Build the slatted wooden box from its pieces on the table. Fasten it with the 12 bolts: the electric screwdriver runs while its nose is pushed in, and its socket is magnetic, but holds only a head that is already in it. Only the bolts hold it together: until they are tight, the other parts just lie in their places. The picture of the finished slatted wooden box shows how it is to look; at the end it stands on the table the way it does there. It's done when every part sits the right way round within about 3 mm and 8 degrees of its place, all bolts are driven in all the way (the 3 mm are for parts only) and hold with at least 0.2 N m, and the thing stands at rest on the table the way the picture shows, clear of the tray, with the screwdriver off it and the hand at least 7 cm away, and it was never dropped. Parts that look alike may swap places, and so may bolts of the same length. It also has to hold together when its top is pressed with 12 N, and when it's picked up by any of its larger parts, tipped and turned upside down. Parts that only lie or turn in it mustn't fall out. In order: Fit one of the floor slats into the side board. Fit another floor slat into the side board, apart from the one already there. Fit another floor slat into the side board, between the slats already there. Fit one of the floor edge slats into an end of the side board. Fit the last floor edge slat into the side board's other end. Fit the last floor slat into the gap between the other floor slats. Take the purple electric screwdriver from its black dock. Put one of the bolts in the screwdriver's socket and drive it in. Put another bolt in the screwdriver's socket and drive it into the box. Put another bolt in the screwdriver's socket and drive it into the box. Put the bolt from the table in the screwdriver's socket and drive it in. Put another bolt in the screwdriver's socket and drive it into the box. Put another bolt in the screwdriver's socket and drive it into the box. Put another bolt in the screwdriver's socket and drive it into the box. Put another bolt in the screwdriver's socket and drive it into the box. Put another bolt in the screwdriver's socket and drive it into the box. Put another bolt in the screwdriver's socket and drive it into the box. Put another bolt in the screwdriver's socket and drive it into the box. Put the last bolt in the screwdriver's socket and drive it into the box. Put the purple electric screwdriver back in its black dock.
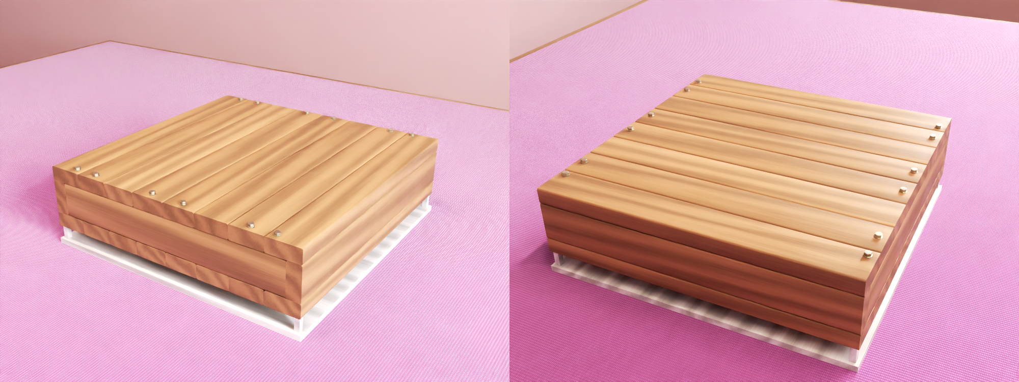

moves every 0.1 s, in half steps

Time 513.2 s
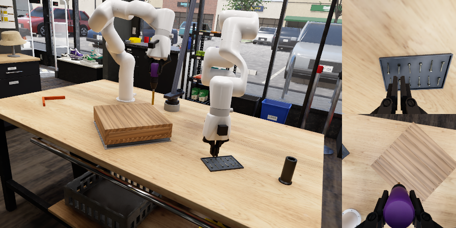C520 R487557547488593465407501536036e408502628 L556621474502600494597500524005e573493556

L498536501
L500526500
L498518501
L498512501
hold
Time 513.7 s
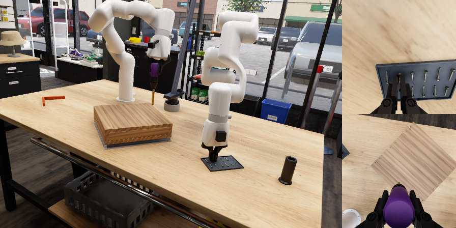C520 R487557547488593465407501536036e408502628 L556626474502600493597500524005e571494551

L499504503
L499502503
L500502504
L499502503503502501500
L499504503
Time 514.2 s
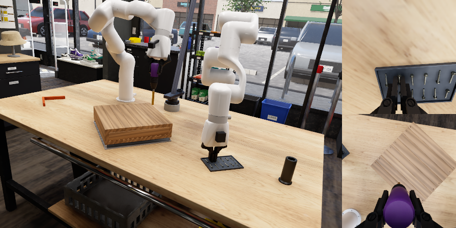C520 R487557547488593465407501536036e408502628 L556627475502600494597500523005e571494550

L500504500505500501500
L501504502507498503500
L501502497505500501500
hold
L500500500
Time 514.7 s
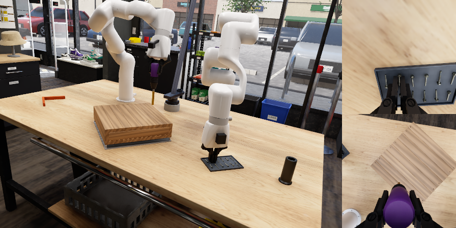C520 R487557547488593465407501536036e408502628 L556627475501600498597500523004e571495549

hold
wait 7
L500502500
L497502499
hold
hold
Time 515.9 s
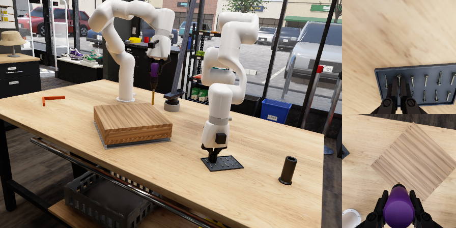C520 R487557547488593465407501536036e408502628 L556627475501600498597500523004e571495549

hold
hold
hold
hold
L501502502
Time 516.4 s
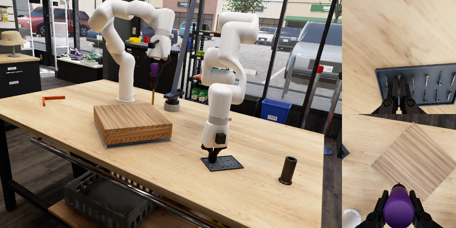C520 R487557547488593465407501536036e408502628 L555627475501600498597500523003e571495549

hold
hold
hold
L501500502
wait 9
L500498500
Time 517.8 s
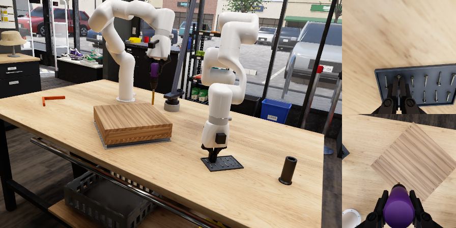C520 R487557547488593465407501536036e408502628 L555628475501600498597500523003e571495549

hold
hold
hold
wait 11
L500498500
L498496501
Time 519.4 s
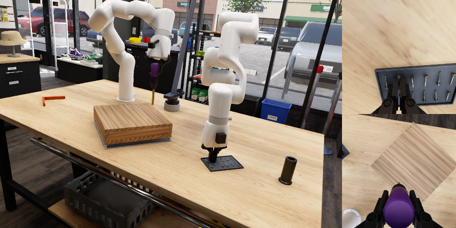C520 R487557547488593465407501536036e408502628 L556627475501600498597500523003e571495549

hold
L498498501500500500504
L500500500
hold
hold
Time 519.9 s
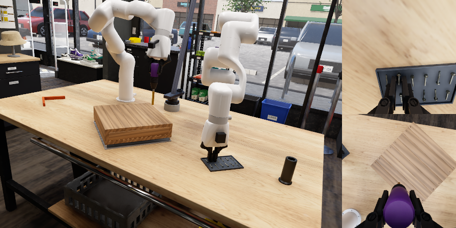C520 R487557547488593465407501536036e408502628 L555627476501600498597500523010e571495550

hold
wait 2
L500494500
L502486499
L502470499
L502458499
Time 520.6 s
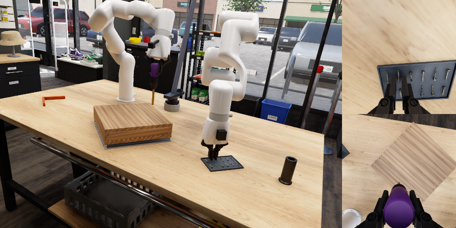C520 R487557547488593465407501536036e408502628 L556623475501600498597500523010e572494552

L501452497
L502456499
L501464497
L500474500
hold
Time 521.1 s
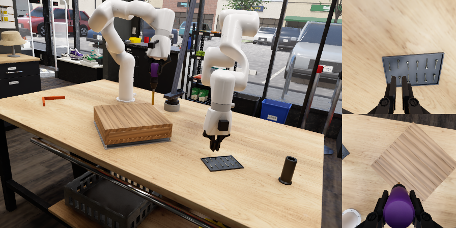C520 R487557547488593465407501536036e408502628 L556614475501600498597500523010e574492559

hold
L500500500
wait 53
L500500500500500500503
L500506500500500500503
L497516499498500501503
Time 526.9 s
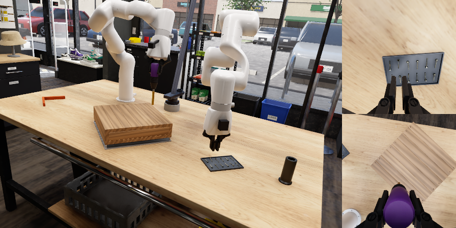C520 R487557547488593465407501536036e408502628 L556614475501600498597500523013e574492560

L498532501497500499503
L497544499495500499495
L498548504495500499500
L498540504495500499500
L500528500495500499500
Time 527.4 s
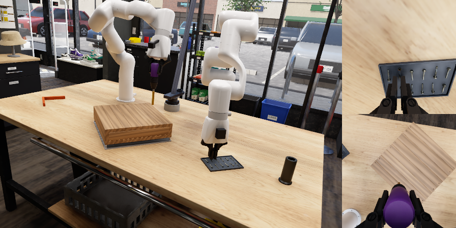C520 R487557547488593465407501536036e408502628 L555624475502600494597500523006e572493553

L501522502
L502512499
L499508503
L500502504
L499498505
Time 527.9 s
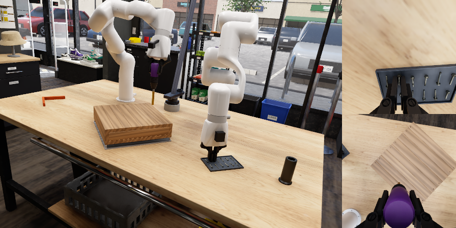C520 R487557547488593465407501536036e408502628 L555627476502600493597500523006e571494551

L499500505501500502500
L498502504503500501500
L501502502505500501500
L500502500505500501500
L499504498505500501500
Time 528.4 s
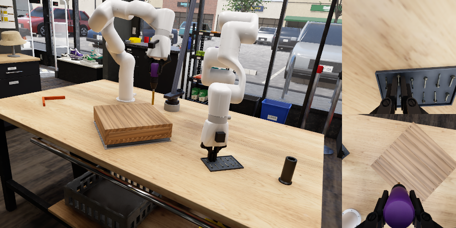C520 R487557547488593465407501536036e408502628 L555627477501600496597500523006e571494551

L497504499505500501500
hold
hold
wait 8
L501500502
hold
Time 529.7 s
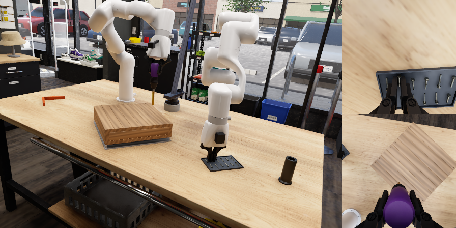C520 R487557547488593465407501536036e408502628 L555627477500600498597500524006e571495550

hold
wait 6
L500500500500500500495
hold
hold
hold
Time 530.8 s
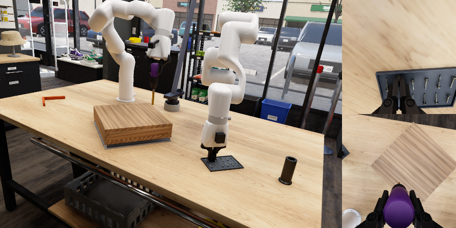C520 R487557547488593465407501536036e408502628 L555627477500600498597500524002e571495550

hold
hold
hold
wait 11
Re510488517
Re531468547
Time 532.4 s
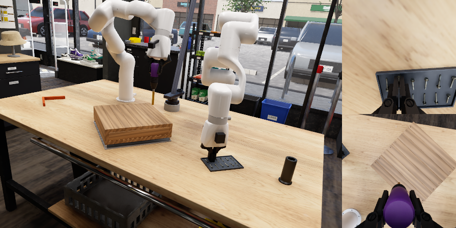C520 R487557547488593465407501536036e408501629 L555627477500600498597500524002e571495550

Re549458566
Re556460569
R500496500e556468562
Re550478551
R500498500e545484543
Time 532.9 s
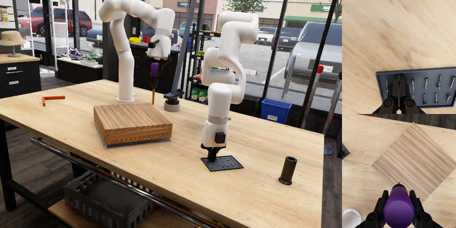C520 R488556547488593465407501536036e422493645 L555627477500600499597500524002e571495550

hold
R500500500e513496511
hold
hold
hold
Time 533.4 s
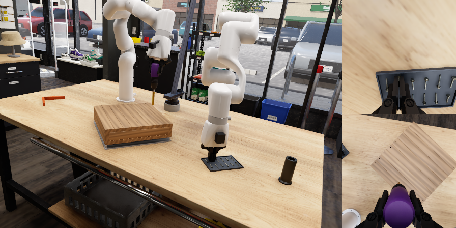C520 R488557547487593465407501536036e426491648 L555627477500600498597500524002e571495550

hold
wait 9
R502496499 L500498500
R508494498500498500500 L502492499
R517490494500496500500 L501482502501500502500
R527486491500496500500 L499470505503496505500
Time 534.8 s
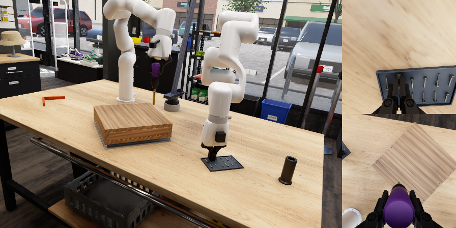C520 R489556546488593465406501534036e428491648 L555626477500600499597500523002e572494551

R540480485500494500500 L496458512506492510500
R552474482500492500500 L494450520510488517500
R560470480498490501500 L489448532516484526500
R568468477497490499500 L481446546522478533500
R571468478497490499500 L475448559528474539500
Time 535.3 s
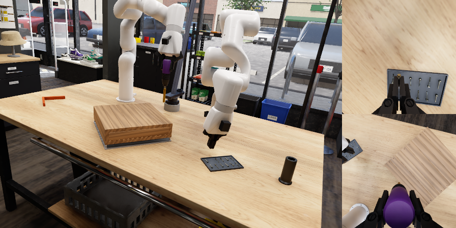C520 R503550542490593464404501528036e444491648 L553614484482598508592514536002e575491563

R568470482500490500500 L471452567533472543500
R558474488500490500500 L469460573536472544500
R545480489497492499500 L469464575540472543500
R531484490497494499500 L468464578543474544500
R522490494 L469466580545476543500
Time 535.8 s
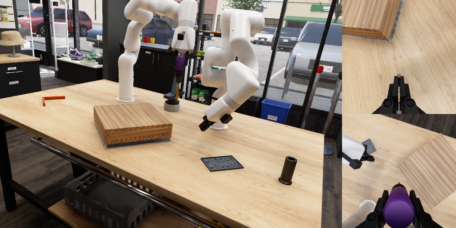C520 R517544538493593463402501520036e458495646 L545603502444579527571528564002e578490571

R512494497500498500500 L469468580547478542500
L468472578548480541500
R499496498 L464478576550484540500
L459482574552486539500
L453486569550488535500
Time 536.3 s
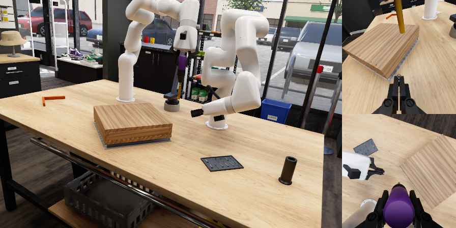C520 R518544538493593463402501519036e460496646 L536596522418540540550517585002e579491566

L450488561545490531500
L451492551536494525500
L453496542528496518500
L459500532517498513500
L468502524510500508500
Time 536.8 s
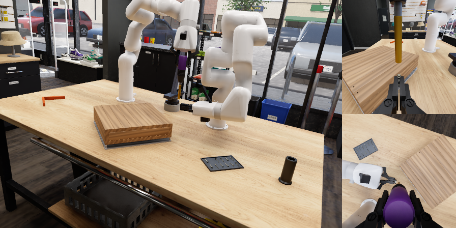C520 R518544538493593463402501519036e460496646 L523594534410510543544501590002e577493554

L481500514504500502500
L489500509
L493500504
hold
hold
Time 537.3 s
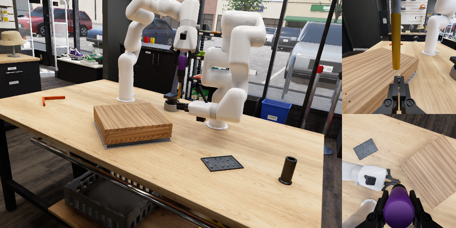C520 R518544538493593463402501519036e460496646 L520594537410508543544500590002e576493554

hold
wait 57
R499502503
R500508507
R499512510e498498508
R500514507
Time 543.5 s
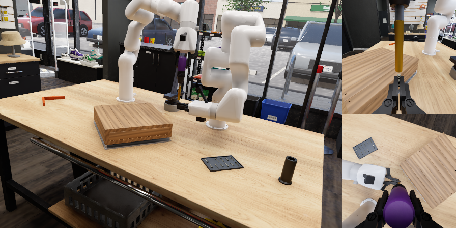C520 R518545539494593463402501519036e459495647 L520594537410508543544500590002e576493554

R500514504
R499510503
R501504502
R500502500
hold
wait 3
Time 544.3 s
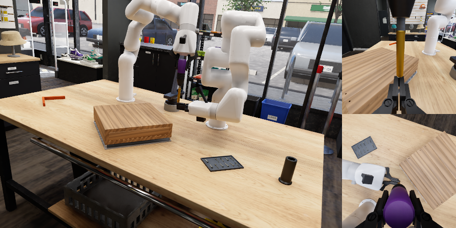C520 R518548539493593463402501519036e459495647 L520594537410509543544500590002e576493554

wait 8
R500502500
R500504500
R497506499
R497508499
R497508499 L500498500501500502500
hold
R500508500
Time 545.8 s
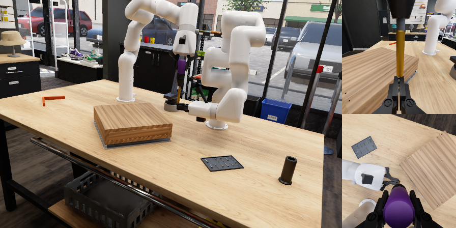C520 R518549539494593463402501519036e458495647 L520595536410509543543500590002e576493554

R500510500
hold
R500510500
R500512500
hold
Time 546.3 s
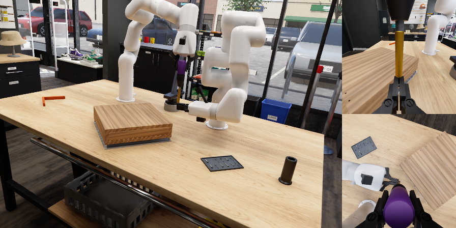C520 R518549539493592462402501519036e459495647 L520595536410509543544500590002e576493554

R500512500
L498496501
R499510503
R498506504
R499502503
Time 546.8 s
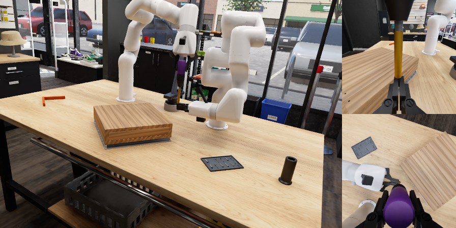C520 R518549539494592462402501519036e459495647 L520595537410508543544500590002e576493554

R499498503
hold
hold
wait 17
L500498500500500500514
L500498500500500500504
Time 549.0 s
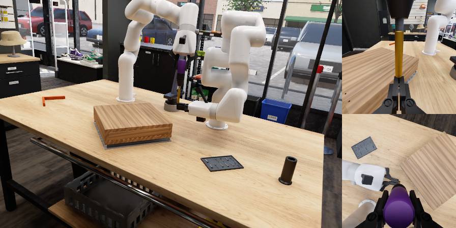C520 R518548539493592462402501519036e458495647 L520594537410508543543500590002e576493554

hold
R500502500
hold
hold
L503498501
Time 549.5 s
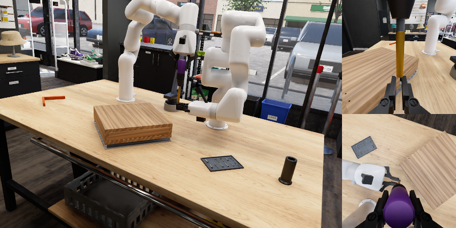C520 R518548539494593463402501519036e459495647 L520594537410509543543500590010e576493554

R499500498 L508498498
R497494502 L516498492500500500500
R488486507 L528498485496500498500
R483476518500502500500 L542502477488500491500
R474468527 L555506467479502485500
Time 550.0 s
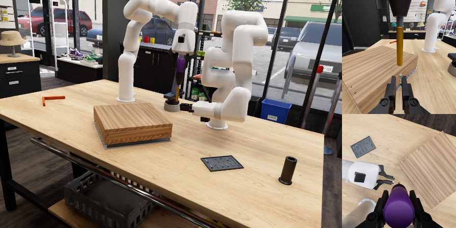C520 R516546541493593463402501520036e455494648 L526594534411513543543502590010e578492556

R461474540502504499500 L565510456470504478500
R449480547502506499500 L568514450462506472500
R440488555 L569518444455508464500
R432492562501506502500 L569524437450512460500
R432498565501506502500e381510497 L566528432451514457503
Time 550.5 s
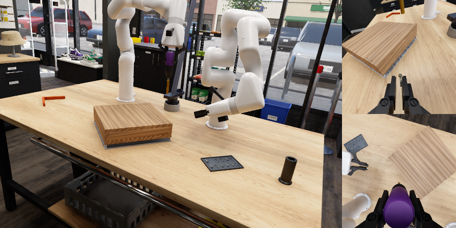C520 R502542554492593463403501524036e429491648 L543598521421549537551521583010e580490570

R435506566503506501500 L563532431450516456500e489498540
R435514566502506499500 L562532429451520455500
R436520567501506502500 L564534428455522453500
R438526563501506502500 L565532426456524452494
R440536560503506501500e425534520 L565532426457526449500
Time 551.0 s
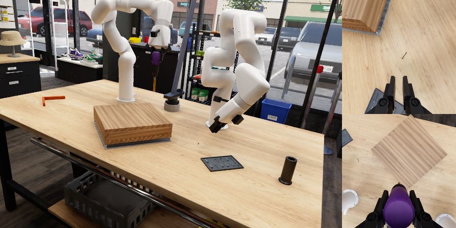C520 R487546569490593464404501528036e403497652 L559606504449584522572527564013e578490575

R449540550503506501500 L561528428463526450500
R460540543 L559524431465526451500
R472536531501502502500 L553520437470524455500
R483530518500502500500 L543518448476520461500
R491520508 L530514461481516469500
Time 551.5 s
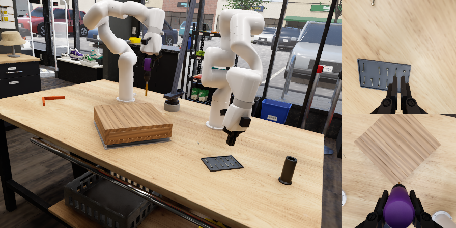C520 R476556579489593465405501532036e392504656 L574612487490599501591509540005e577490571

R498510504 L518510472488512479500
R498504501 L510506485493506488500
L504504495
hold
hold
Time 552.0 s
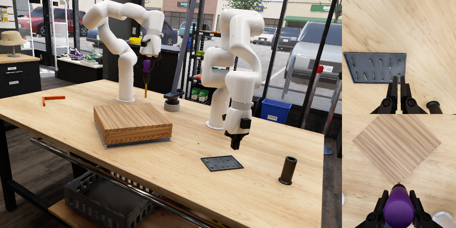C520 R475559580489593465405501532036e391504657 L578614481502600494594500533005e576490568

hold
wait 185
R500496500 L500502500
R500490500 L500512500
R502482499 L500524500
R507472496 L502540499500498500500
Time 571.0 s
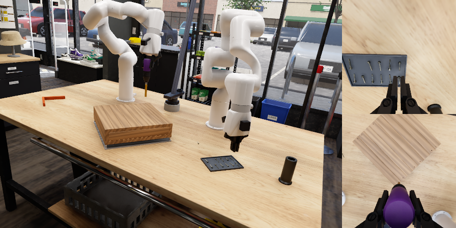C520 R475556580489593465405501532036e391504657 L578617481502600493594500533005e577491566

R515464491e515490486 L503548498
R525458480500498500500 L503546501500498500500
R532456469 L502534499
R544458457500496500500 L501524502
R553466449498494501500 L500514500
